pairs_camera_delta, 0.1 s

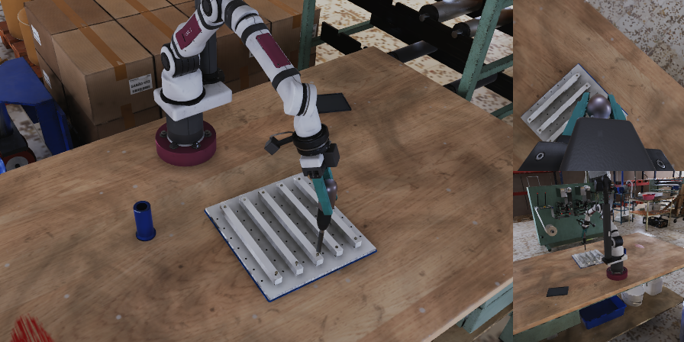R 150 63 1110, 29 79 54, -32 61 -72, 34. Camera 968, 3 -76 -65

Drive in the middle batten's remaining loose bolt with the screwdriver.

position x=-1 y=+4 z=+4 grip=-34
